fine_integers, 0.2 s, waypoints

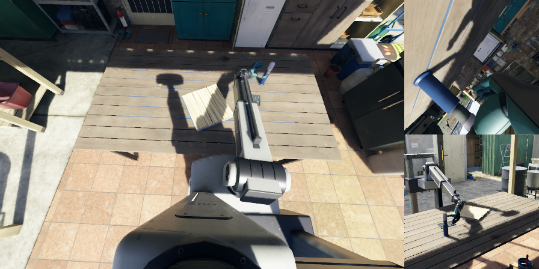R 815 -247 126, 3 -99 -10, 99 5 -16, 93, tips 15 -10 122, 21 103 119, 4 105 123, -12 106 119, -28 101 98. Base. Camera 10 173 884, 36 1 -93, 3 -100 0
81480,-24735,12627,11718,14187,-12451,9310,1518,-1023,12205,2099,10348,11894,380,10516,12266,-1240,10555,11938,-2834,10143,9846,0,0,0

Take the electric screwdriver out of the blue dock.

81736,-27393,12037,11707,14187,-12446,9310,1542,-1043,12198,2101,10345,11896,379,10483,12215,-1240,10569,11933,-2783,10104,9826,0,1,1
